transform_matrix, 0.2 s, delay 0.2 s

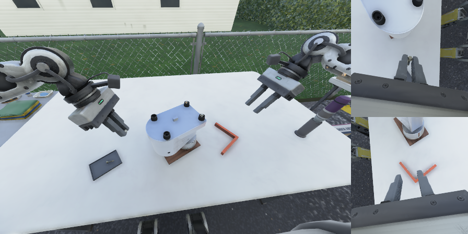R 415 -331 223, -6 49 -87, 99 11 0, 34. L 362 124 215, -9 -38 -92, -97 23 0, 11. Base. Head -7 45. Camera 121 -9 497, 70 -8 -71, -12 -99 0
right matrix: -0.093 0.994 -0.058 0.415 0.862 0.110 0.495 -0.331 0.498 -0.004 -0.867 0.223; gripper: 0.034
left matrix: -0.210 -0.974 -0.086 0.362 -0.896 0.227 -0.382 0.124 0.391 -0.003 -0.920 0.215; gripper: 0.011
base: 0.000 0.000 0.000
head: -0.118 0.786

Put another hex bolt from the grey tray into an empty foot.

right matrix: -0.094 0.994 -0.058 0.415 0.861 0.110 0.496 -0.331 0.499 -0.003 -0.866 0.223
left matrix: -0.166 -0.981 -0.103 0.351 -0.833 0.195 -0.517 0.046 0.527 0.000 -0.850 0.247; gripper: 0.000
head: -0.116 0.788
